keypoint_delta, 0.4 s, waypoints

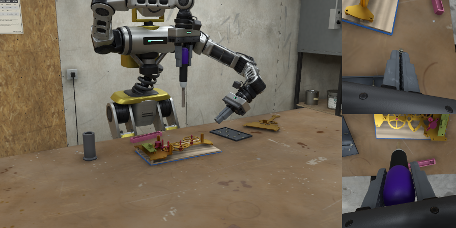R 44 144 1254, -1 100 1, -77 0 -64, 35. L 187 380 1355, -75 61 -27, -42 -13 90, 2. Base. Camera 450, 0 25 97, 100 1 0

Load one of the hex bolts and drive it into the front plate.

R563496561499499487505500512 L487520490462424497460420486 B500500500
